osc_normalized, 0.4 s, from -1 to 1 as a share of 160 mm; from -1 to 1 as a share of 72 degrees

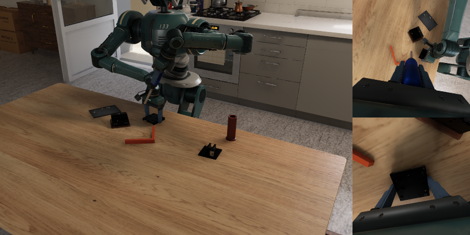R 296 111 774, -1 0 -100, -15 -99 0, 79. L 422 230 1044, 0 -47 -88, -99 -14 8, 35. Base. Camera 1525 1064 1551, -74 -49 -45, -55 83 0

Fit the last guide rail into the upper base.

[0.063, -0.070, 0.219, 0.003, -0.006, -0.050, -0.26, 0.000, 0.000, 0.000, 0.000, 0.000, 0.000, 1.00, 0.000, 0.000, 0.000]
